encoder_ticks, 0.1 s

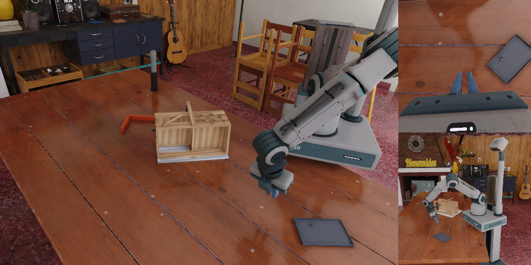R joints -16 52 -49 108 39 66 -29, 446 -134 84, -34 15 -93, 42 91 0, 11. Torso joints 505. Base. Camera 1136 -188 679, -83 -22 -52, -29 96 4
1868,2635,1490,3273,2492,2797,1713,11,505,0,0,2048

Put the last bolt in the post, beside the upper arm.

1878,2696,1533,3179,2478,2921,1789,11,505,0,0,2048
